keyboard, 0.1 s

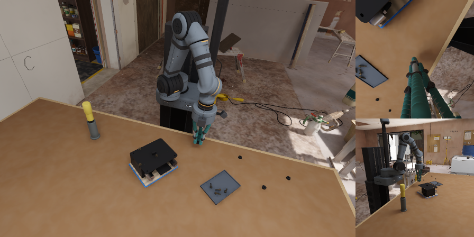R 147 635 627, 0 100 -1, -72 1 69, 16. Base. Camera 704, 5 63 78, 100 -8 0

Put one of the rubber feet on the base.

> a18 r11 s2 q2 x3
